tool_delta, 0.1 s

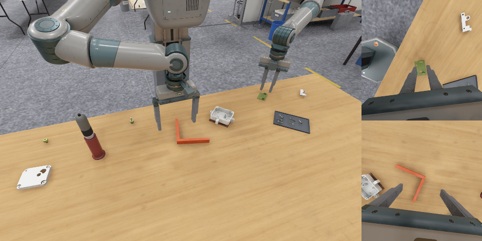R -14 502 519, 0 100 0, -95 0 -32, 128. L 443 539 812, 4 100 -1, 84 -4 -54, 32. Base. Camera 589, 0 69 73, 100 0 0

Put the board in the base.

R500500500500500500500 L507501523500499499500 B500500500
